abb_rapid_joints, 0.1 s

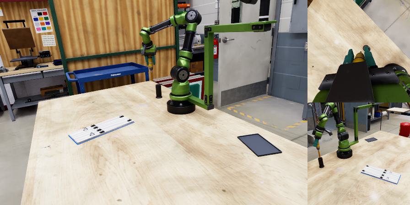R joints 6 -23 -51 122 -69 84 61, 29 -321 251, -26 -34 -90, -81 59 1, 34. Camera 621 1013 473, -38 -86 -33, -90 43 -8
MoveAbsJ [5.9,-23.4,-50.8,122.1,-69.0,83.7,60.8], vmax, fine, tool0;
g_MoveTo 34.1;

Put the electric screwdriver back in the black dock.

MoveAbsJ [6.7,-23.4,-51.8,122.6,-69.2,82.9,61.4], vmax, fine, tool0;
g_MoveTo 24.2;
